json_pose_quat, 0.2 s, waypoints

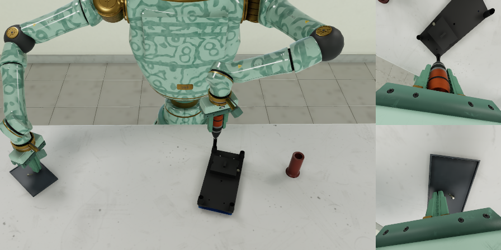R 406 -513 775, 0 0 -100, 92 -39 0, 3. L 352 102 921, -1 0 -100, 33 -94 0, 37. Base. Camera 1160 -12 1772, -69 2 -72, 1 100 1
{"right": {"position": [0.406, -0.513, 0.775], "rotation": [0.001, -0.833, -0.553, 0.001], "gripper": 0.003}, "left": {"position": [0.352, 0.102, 0.921], "rotation": [0.002, -0.986, -0.167, 0.004], "gripper": 0.037}, "base": [0.000, 0.000, 0.000]}

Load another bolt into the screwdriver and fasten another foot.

{"right": {"position": [0.407, -0.513, 0.774], "rotation": [0.000, -0.834, -0.551, 0.000], "gripper": 0.000}, "left": {"position": [0.352, 0.102, 0.915], "rotation": [0.000, -0.986, -0.167, 0.002], "gripper": 0.000}}
